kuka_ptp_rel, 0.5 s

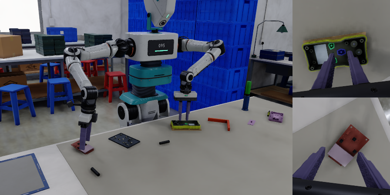R joints 41 85 -66 86 -99 70 130, 336 -595 804, -8 -11 -99, -80 60 0, 78. L joints 94 9 -120 100 -91 61 -121, 380 11 820, 0 0 -100, -51 -86 0, 31. Torso joints 391. Base. Camera 1413 -984 1401, -78 54 -31, 56 83 3

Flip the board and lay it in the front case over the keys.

R: PTP_REL {A1 -2.53, A2 2.93, A3 0.29, A4 -0.47, A5 7.40, A6 -6.74, A7 -50.36}
